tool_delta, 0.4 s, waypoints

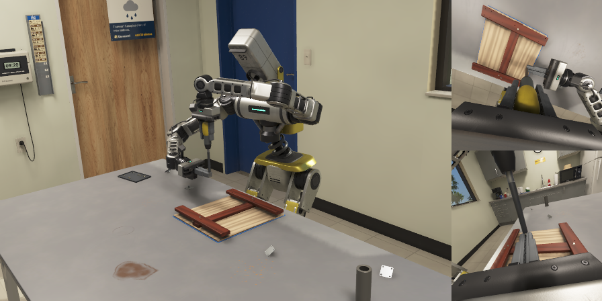R -103 623 1769, 74 9 -67, -67 0 -74, 2. L -96 465 1761, 0 100 0, -74 0 67, 34. Base. Camera 1529, -1 29 96, 100 5 0

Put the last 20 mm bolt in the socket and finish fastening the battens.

R501500500500501500515 L500500499500501500490 B500500500
